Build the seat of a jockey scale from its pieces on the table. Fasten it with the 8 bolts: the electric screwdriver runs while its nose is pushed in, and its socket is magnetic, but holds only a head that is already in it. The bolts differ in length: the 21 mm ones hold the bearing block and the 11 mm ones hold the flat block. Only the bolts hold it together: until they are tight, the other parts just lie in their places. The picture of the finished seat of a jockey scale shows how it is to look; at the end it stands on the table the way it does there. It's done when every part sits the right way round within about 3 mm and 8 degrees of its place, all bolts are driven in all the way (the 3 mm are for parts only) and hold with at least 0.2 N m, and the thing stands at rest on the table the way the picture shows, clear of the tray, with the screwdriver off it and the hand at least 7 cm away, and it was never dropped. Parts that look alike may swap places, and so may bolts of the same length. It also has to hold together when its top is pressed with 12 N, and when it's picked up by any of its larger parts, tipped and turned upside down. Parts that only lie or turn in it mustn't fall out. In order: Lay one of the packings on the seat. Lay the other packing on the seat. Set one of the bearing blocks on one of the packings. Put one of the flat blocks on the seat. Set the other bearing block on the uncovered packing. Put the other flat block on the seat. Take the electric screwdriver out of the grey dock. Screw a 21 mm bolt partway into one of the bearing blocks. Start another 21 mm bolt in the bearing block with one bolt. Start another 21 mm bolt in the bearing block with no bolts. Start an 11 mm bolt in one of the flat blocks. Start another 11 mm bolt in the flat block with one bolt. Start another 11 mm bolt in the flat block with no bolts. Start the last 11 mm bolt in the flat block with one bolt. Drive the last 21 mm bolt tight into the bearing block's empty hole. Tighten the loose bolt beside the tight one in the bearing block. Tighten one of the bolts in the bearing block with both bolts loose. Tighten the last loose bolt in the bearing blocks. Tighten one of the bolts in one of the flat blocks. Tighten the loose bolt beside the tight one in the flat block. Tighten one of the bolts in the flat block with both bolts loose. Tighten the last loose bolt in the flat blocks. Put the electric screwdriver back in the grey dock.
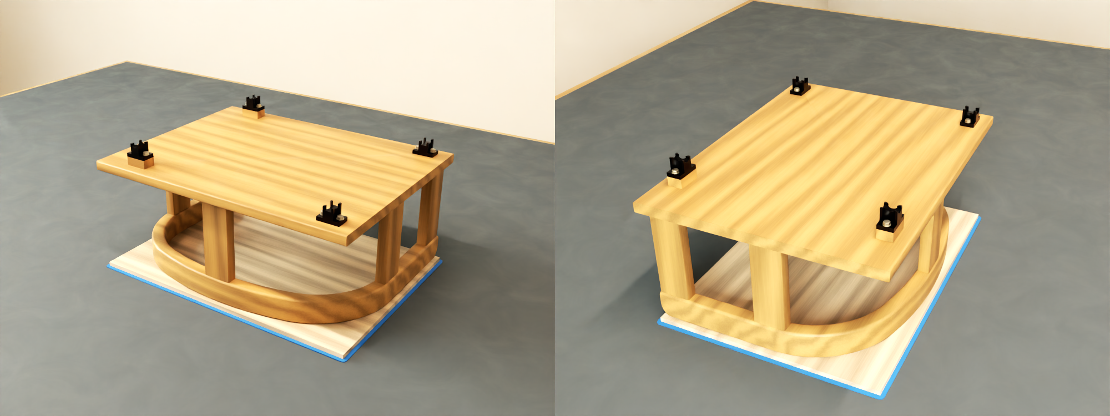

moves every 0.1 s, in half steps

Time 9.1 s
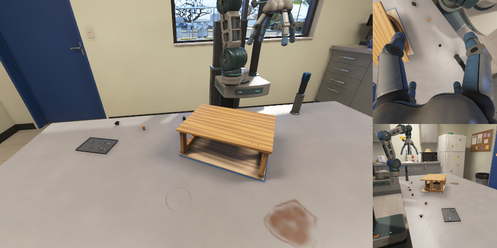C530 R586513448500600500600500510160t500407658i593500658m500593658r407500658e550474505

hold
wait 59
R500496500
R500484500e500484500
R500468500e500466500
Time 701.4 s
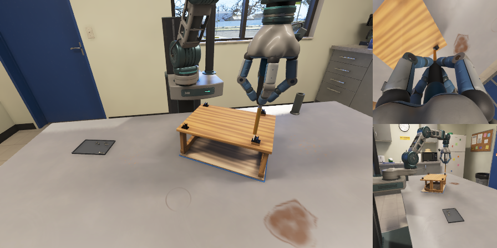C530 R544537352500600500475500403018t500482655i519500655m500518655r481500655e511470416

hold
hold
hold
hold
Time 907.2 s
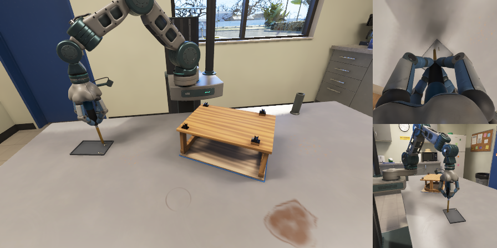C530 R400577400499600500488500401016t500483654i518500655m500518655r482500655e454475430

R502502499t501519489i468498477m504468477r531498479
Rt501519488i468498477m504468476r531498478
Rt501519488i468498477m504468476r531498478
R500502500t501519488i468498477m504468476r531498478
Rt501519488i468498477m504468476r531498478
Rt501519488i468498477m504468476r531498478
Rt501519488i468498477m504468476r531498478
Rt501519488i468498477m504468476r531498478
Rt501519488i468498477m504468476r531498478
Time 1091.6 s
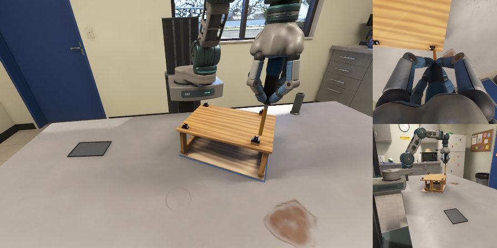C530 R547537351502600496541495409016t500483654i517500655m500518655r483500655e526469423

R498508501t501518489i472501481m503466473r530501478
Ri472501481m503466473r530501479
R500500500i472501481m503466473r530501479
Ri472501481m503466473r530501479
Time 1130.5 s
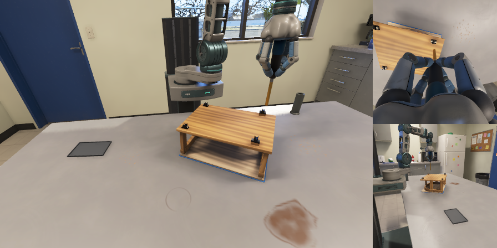C530 R567532391502600496553495415016t500482654i517500655m500518655r483500655e530460456

R498498501t501520488i469499478m504467475r529499480
Rt501520488i469499478m504467475r529499480
Rt501520488i469499478m504467475r529499480
Rt501520488i469499478m504467475r529499480
Rt501520488i469499478m504467475r529499480
Rt501520488i469499478m504467475r529499480
Rt501520488i469499478m504467475r529499480
Rt501520488i469499478m504467475r529499480
Rt501520488i469499478m504467475r529499480
Rt501520488i469499478m504467475r529499480
Rt501520488i469499478m504467475r529499480
Rt501520488i469499478m504467475r529499480
Rt501520488i469499478m504467475r529499480
Rt501520488i469499478m504467476r529499480
Rt501520488i469499478m504467476r529499480
Rt501520488i469499478m504467476r529499480
Rt501520488i469499478m504467475r529499480
Rt501520488i469499478m504467475r529499480
Rt501520488i469499478m504468476r529499480
Rt501520488i469499478m504468476r529499480
Rt501520488i469499478m504468476r529499480
Rt501520488i469499478m504468476r529499480
Rt501520488i469499478m504468476r529498480
Rt501520488i469499478m504468476r529498480
Rt501520488i469499478m504468476r529498480
Rt501520488i469499478m504468476r529498480
Rt501520488i469499478m504468476r529498480
Rt501520488i469498478m504468476r529498480
Rt501520488i469498478m504468476r529498480
Rt501520488i469498478m504468476r529498480
Rt501520488i469498478m504468476r529498480
Rt501520488i469498478m504468476r529498480
Rt501520488i469498478m504468476r529498480
Rt501520488i469498478m504468476r529498480
Rt501520488i469498478m504468476r529498480
Rt501520488i469498478m504468476r529498480
R501502504t501520488i469498478m504468476r529498480
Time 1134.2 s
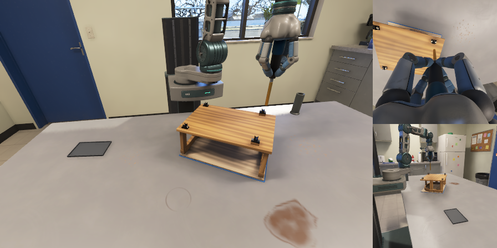C530 R567532391502600496553495415016t500482654i517500655m500518655r483500655e530460456

R504508507t501520488i469498478m504468476r529498480
R509512512t501520488i469498478m504468476r529498480
R515514517t501520488i469498478m504468476r529498480
R513516517t501520488i469498478m504468476r529498480
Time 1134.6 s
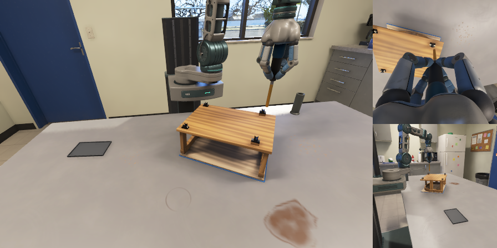C530 R569535394502600496553495415016t500482654i517500655m500518655r483500655e530460457

R510516514t501520488i469498478m504468476r529498480
R505514509t501520488i469498478m504468476r529498480
R504512505t501520488i469498478m504468476r529498480
R499510502t501520488i469498478m504468476r529498480
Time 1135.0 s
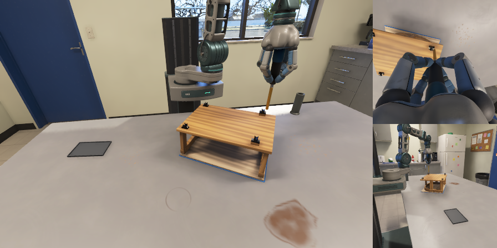C530 R571539396502600496553495415016t500482654i517500655m500518655r483500655e531460458

R496508501t501520488i469498478m504468476r529498480
R496504499t501520488i469498478m504468476r529498480
R496502501t501520488i469498478m504468476r529498480
Rt501520488i469498478m504468476r529498480
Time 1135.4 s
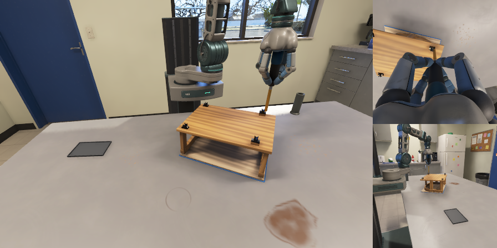C530 R570540396502600496553495415016t500482654i517500655m500518655r483500655e531460458

Rt501520488i469498478m504468476r529498480
R498498501t501520488i469498478m504468476r529498480
Rt501520488i469498478m504468476r529498480
Rt501520488i469498478m504468476r529498480
Rt501520488i469498478m504468476r529498480
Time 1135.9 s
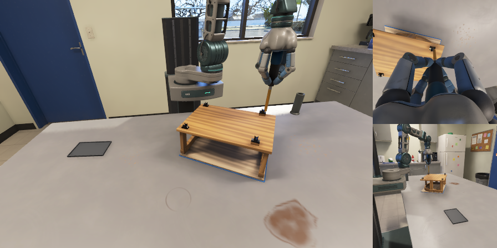C530 R570540396502600496553495415016t500482654i517500655m500518655r483500655e531460458

R499498502t501520488i469498478m504468476r529498480
R499498504t501520488i469498478m504468476r529498480
R499500504t501520488i469498478m504468476r529498480
R499502502t501520488i469498478m504468476r529498480
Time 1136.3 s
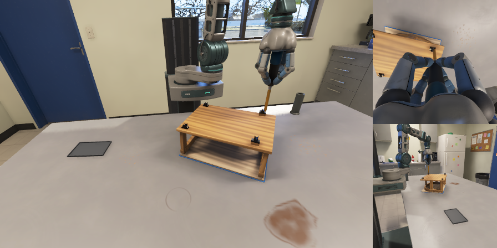C530 R570540396502600496553495415016t500482654i517500655m500518655r483500655e531460459

R499504502t501520488i469498478m504468476r529498480
R498504501t501520488i469498478m504468476r529498480
R498506501t501520488i469498478m504468476r529498480
R498510501t501520488i469498478m504468476r529498480
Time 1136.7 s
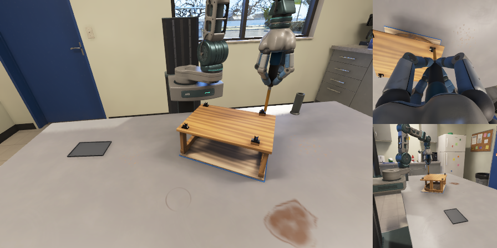C530 R570541396503600495553495415016t500482654i517500655m500518655r483500655e530459459

R500510500501500502500t501520488i469498478m504468476r529498480
R500510500t501520488i469498478m504468476r529498480
Rt501520488i469498478m504468476r529498480
Rt501520488i469498478m504468476r529498480
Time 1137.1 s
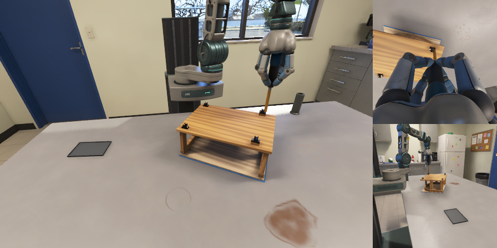C530 R570542396503600495553494415016t500482654i517500655m500518655r483500655e531460459

Rt501520488i469498478m504468476r529498480
Rt501520488i469498478m504468476r529498480
Rt501520488i469498478m504468476r529498480
Rt501520488i469498478m504468476r529498480
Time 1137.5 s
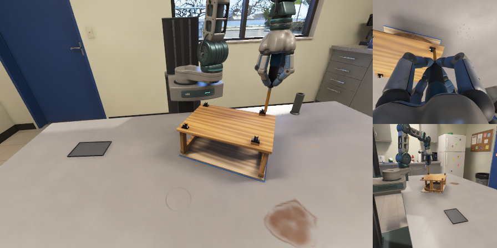C530 R570542396503600495553494415016t500482654i517500655m500518655r483500655e531460459

Rt501520488i469498478m504468476r529498480
Rt501520488i469498478m504468476r529498480
R498506501t501520488i469498478m504468476r529498480
R499508502t501520488i469498478m504468476r529498480
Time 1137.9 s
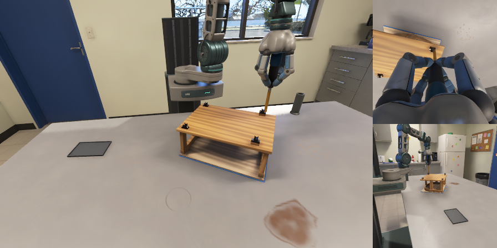C530 R570542396503600495553494415016t500482654i517500655m500518655r483500655e531460459

Rt501520488i469498478m504468476r529498480
R499508502t501520488i469498478m504468476r529498480
Rt501520488i469498478m504468476r529498480
Rt501520488i469498478m504468476r529498480
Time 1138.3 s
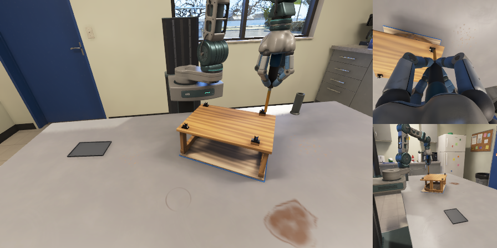C530 R570542396503600495553494415016t500482654i517500655m500518655r483500655e531460459

R500508500t501520488i469498478m504468476r529498480
Rt501520488i469498478m504468476r529498480
Rt501520487i469498478m504468476r529498480
Rt501520487i469498478m504468476r529498480
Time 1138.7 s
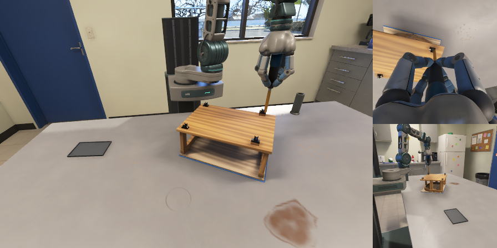C530 R570542396502600495553494415016t500482654i517500655m500518655r483500655e531460459

Rt501520488i469498478m504468476r529498480
R499508502t501520488i469498478m504468476r529498480
Rt501520488i469498478m504468476r529498480
Rt501520488i469498478m504468476r529498480
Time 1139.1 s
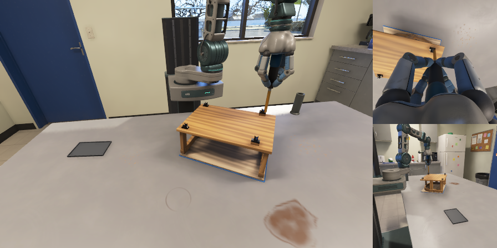C530 R570542396502600495553494415016t500483654i517500655m500518655r483500655e531460459

Rt501520488i469498478m504468476r529498480
Rt501520488i469498478m504468476r529498480
Rt501520488i469498478m504468476r529498480
Rt501520488i469498478m504468476r529498480
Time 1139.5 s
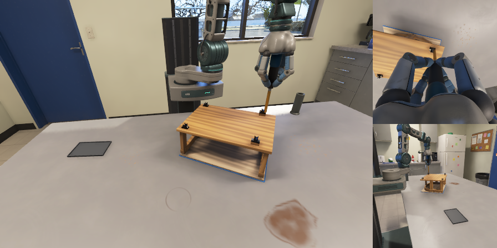C530 R570542396502600495553494415016t500483654i517500655m500518655r483500655e531460459

R498508501t501520488i469498478m504468476r529498480
Rt501520488i469498478m504468476r529498480
Rt501520488i469498478m504468476r529498480
Rt501520488i469498478m504468476r529498480
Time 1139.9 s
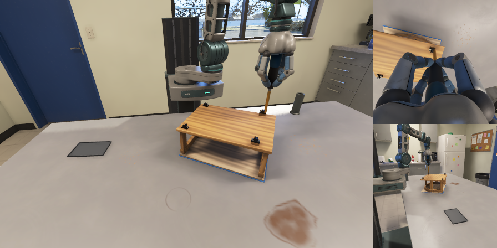C530 R570542396502600495553494415016t500483654i517500655m500518655r483500655e531460459

Rt501520488i469498478m504468476r529498480
Rt501520488i469498478m504468476r529498480
Rt501520488i469498478m504468476r529498480
Rt501520488i469498478m504468476r529498480
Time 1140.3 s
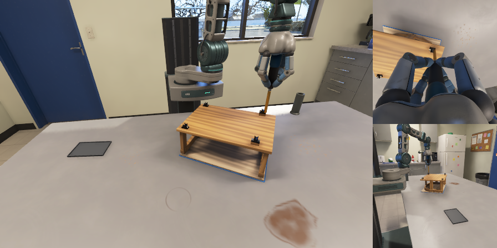C530 R570543396503600495553494415016t500483654i517500655m500518655r483500655e531460459

Rt501520488i469498478m504468476r529498480
Rt501520488i469498478m504468476r529498480
R498508501t501520488i469498478m504468476r529498480
Rt501520488i469498478m504468476r529498480
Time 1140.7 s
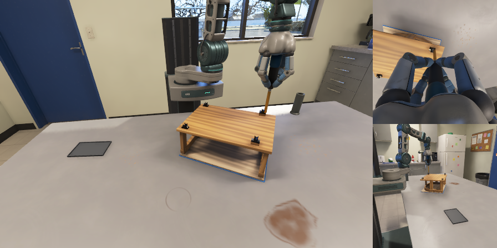C530 R570543396502600495554494416016t500483654i517500655m500518655r483500655e531460459

Rt501520488i469498478m504468476r529498480
Rt501520488i469498478m504468476r529498480
Rt501520488i469498478m504468476r529498480
Rt501520488i469498478m504468476r529498480
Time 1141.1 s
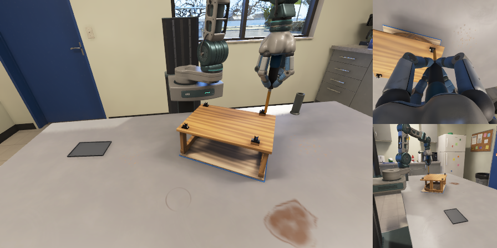C530 R570543396502600495554494416016t500483654i517500655m500518655r483500655e531460459

Rt501520488i469498478m504468476r529498480
Rt501520488i469498478m504468476r529498480
Rt501520488i469498478m504468476r529498480
Rt501520488i469498478m504468476r529498480
Rt501520488i469498478m504468476r529498480
Rt501520488i469498478m504468476r529498480
Rt501520488i469498478m504468476r529498480
Rt501520488i469498478m504468476r529498480
Rt501520488i469498478m504468476r529498480
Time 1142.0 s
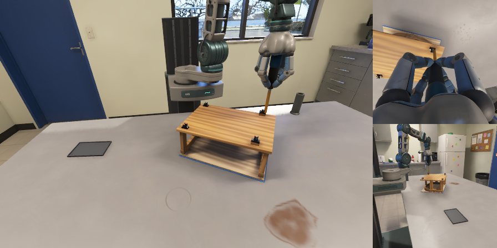C530 R570543396503600495553494415016t500483654i517500655m500518655r483500655e531460459

Rt501520488i469498478m504468476r529498480
Rt501520488i469498478m504468476r529498480
Rt501520488i469498478m504468476r529498480
Rt501520488i469498478m504468476r529498480
Rt501520488i469498478m504468476r529498480
R499506502t501520488i469498478m504468476r529498480
R499502502t501520488i469498478m504468476r529498480
R499496502t501520488i469498478m504468476r529498480
R501490502t501520488i469498478m504468476r529498480
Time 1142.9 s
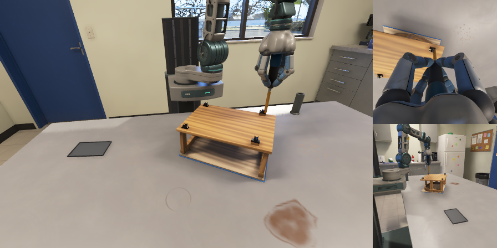C530 R570542396502600495553494415016t500483654i517500655m500518655r483500655e531460459

R500484500t501520488i469498478m504468476r529498480
R498470501t501520488i469498478m504468476r529498480
R494470502t501520488i469498478m504468476r529498480
R485482506t501520488i469498478m504468476r529498480
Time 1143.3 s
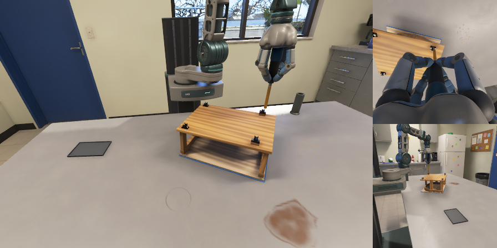C530 R569537397502600495553495415016t500482654i517500655m500518655r483500655e530459460

R477492508t501520488i469498478m504468476r529498480
R478496510t501520488i469498478m504468476r529498480e495498518
R486498508t501520488i469498478m504468476r529498480
R495498505t501520488i469498478m504468476r529498480
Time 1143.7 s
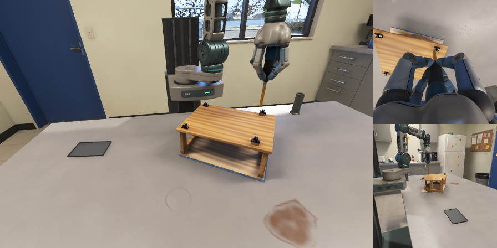C530 R565537399502600495553495415016t500482654i517500655m500518655r483500655e528459463

Rt501520488i469498478m504468476r529498480
R498498499t501520488i469498478m504468476r529498480
Rt501520488i469498478m504468476r529498480
Rt501520488i469498478m504468476r529498480
Rt501520488i469498478m504468476r529498480
Rt501520488i469498478m504468476r529498480
Rt501520488i469498478m504468476r529498480
Rt501520488i469498478m504468476r529498480
Rt501520488i469498478m504468476r529498480
Rt501520488i469498478m504468476r529498480
Rt501520488i469498478m504468476r529498480
Rt501520488i469498478m504468476r529498480
Rt501520488i469498478m504468476r529498480
Rt501520488i469498478m504468476r529498480
Rt501520488i469498478m504468476r529498480
Rt501520488i469498478m504468476r529498480
Rt501520488i469498478m504468477r529498480
Rt501520488i469498478m504468477r529498480
Rt501520488i469498478m504468476r529498480
Rt501520488i469498478m504468476r529498480
Rt501520488i469498478m504468476r529498480
Rt501520488i469498478m504468477r529498480
Rt501520488i469498478m504468477r529498480
Rt501520488i469498478m504468477r529498480
Rt501520488i469498478m504468477r529498480
Rt501520488i469498478m504468477r529498480
Rt501520488i469498478m504468477r529498480
Rt501520488i469498478m504468477r529498480
Rt501520488i469498478m504468477r529498480
Rt501520488i469498478m504468477r529498480
Rt501520488i469498478m504468477r529498480
Rt501520488i469498478m504468477r529498480
Rt501520488i469498478m504468477r529498480
Rt501520488i469498478m504468477r529498480
Rt501520488i469498478m504468477r529498480
Rt501520488i469498478m504468477r529498480
Rt501520488i469498478m504468477r529498480
Rt501520488i469498478m504468477r529498480
R500500500t501520488i469498478m504468477r529498480
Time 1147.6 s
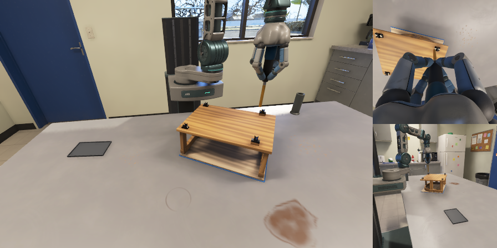C530 R565537398502600496553495415016t500482654i517500655m500518655r483500655e528459463

R502504499t501520488i469498478m504468477r529498480
R502508499t501520488i469498478m504468477r529498480
R500510500t501520488i469498478m504468477r529498480
R502508499t501520488i469498478m504468477r529498480
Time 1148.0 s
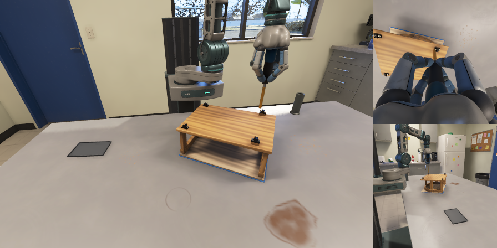C530 R565539398502600496553495415016t500482654i517500655m500518655r483500655e529459463

R504506499t501520488i469498478m504468477r529498480
Rt501520488i469498478m504468477r529498480
R502500499t501520488i469498478m504468477r529498480
Rt501520488i469498478m504468477r529498480
Rt501520488i469498478m504468477r529498480
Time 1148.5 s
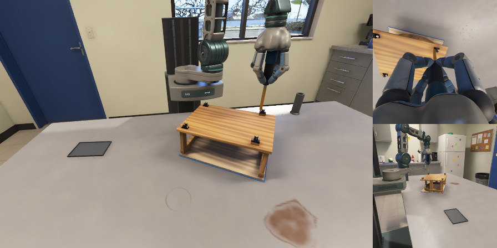C530 R566540398502600496553495415016t500482654i517500655m500518655r483500655e529459462

Rt501520488i469498478m504468477r529498480
Rt501520488i469498478m504468477r529498480
Rt501520488i469498478m504468477r529498480
R498500501t501520488i469498478m504468477r529498480
R500502500t501520488i469498478m504468477r529498480
R500504500t501520488i469498478m504468477r529498480
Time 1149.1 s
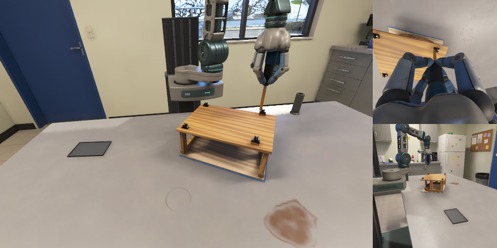C530 R566540398502600496553495415016t500482654i517500655m500518655r483500655e529459462

R500504500t501520488i469498478m504468477r529498480
R500504500t501520488i469498478m504468477r529498480
R500506500t501520488i469498478m504468477r529498480
R500508500t501520488i469498478m504468477r529498480
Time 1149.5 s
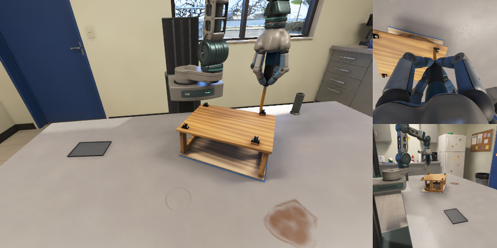C530 R566541398502600495553495415016t500482654i517500655m500518655r483500655e529459462

R500510500t501520488i469498478m504468477r529498480
R500510500t501520488i469498478m504468477r529498480
Rt501520488i469498478m504468477r529498480
Rt501520488i469498478m504468477r529498480
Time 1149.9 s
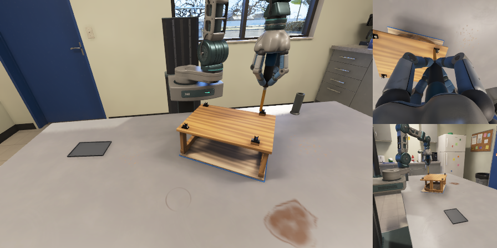C530 R566542398502600496553495415016t500482654i517500655m500518655r483500655e530459461

Rt501520488i469498478m504468477r529498480
Rt501520488i469498478m504468477r529498480
Rt501520488i469498478m504468477r529498480
Rt501520488i469498478m504468477r529498480
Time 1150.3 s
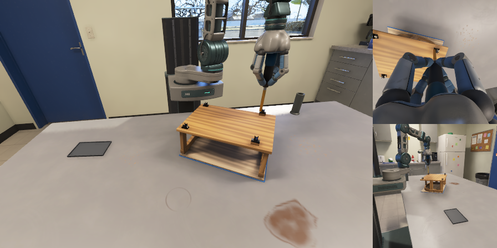C530 R566542398502600496553495415016t500482654i517500655m500518655r483500655e530459461

Rt501520488i469498478m504468477r529498480
R500506500t501520488i469498478m504468477r529498480
Rt501520488i469498478m504468477r529498480
Rt501520488i469498478m504468477r529498480
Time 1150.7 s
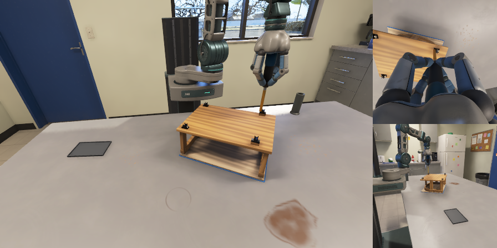C530 R566542398502600496553495415016t500482654i517500655m500518655r483500655e530459461

R500506500t501520488i469498478m504468477r529498480
Rt501520488i469498478m504468477r529498480
R500506500t501520488i469498478m504468477r529498480
Rt501520488i469498478m504468477r529498480
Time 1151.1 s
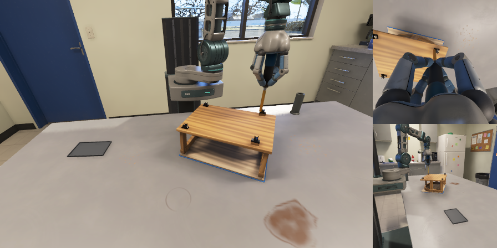C530 R566542398502600495553495415016t500482654i517500655m500518655r483500655e530459461

R500506500t501520488i469498478m504468477r529498480
Rt501520488i469498478m504468477r529498480
Rt501520488i469498478m504468477r529498480
R500506500500502500500t501520488i469498478m504468477r529498480
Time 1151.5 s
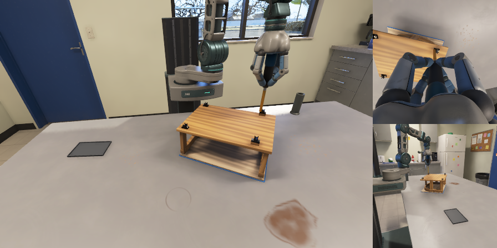C530 R566542398502600495553495415016t500482654i517500655m500518655r483500655e530459461

Rt501520488i469498478m504468477r529498480
Rt501520488i469498478m504468477r529498480
R500506500t501520488i469498478m504468477r529498480
Rt501520488i469498478m504468477r529498480
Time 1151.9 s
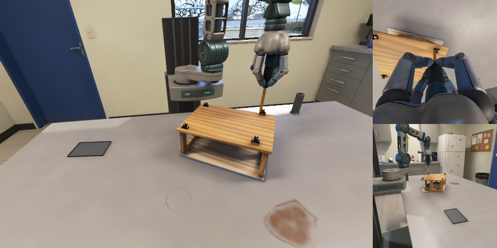C530 R566542398502600495552495415016t500482654i517500655m500518655r483500655e530459461

Rt501520488i469498478m504468477r529498480
R500506500t501520488i469498478m504468477r529498480
Rt501520488i469498478m504468477r529498480
Rt501520488i469498478m504468477r529498480
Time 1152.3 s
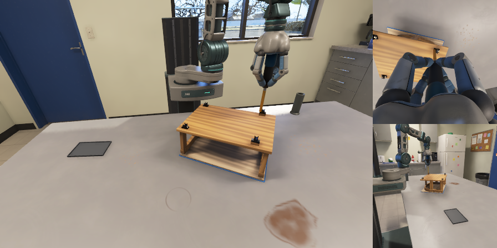C530 R566542398502600495552495415016t500482654i517500655m500518655r483500655e530459461

Rt501520488i469498478m504468477r529498480
R500506500500502500500t501520488i469498478m504468477r529498480
Rt501520488i469498478m504468477r529498480
Rt501520488i469498478m504468477r529498480
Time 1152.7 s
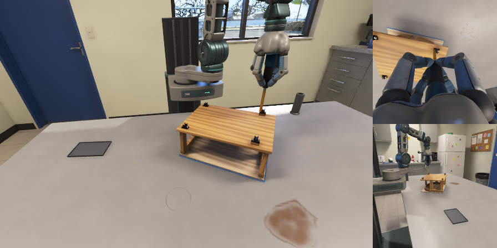C530 R566542398502600495551495414016t500482654i517500655m500518655r483500655e530459461

R500506500t501520488i469498478m504468477r529498480
R500508500t501520488i469498478m504468477r529498480
Rt501520488i469498478m504468477r529498480
Rt501520488i469498478m504468477r529498480
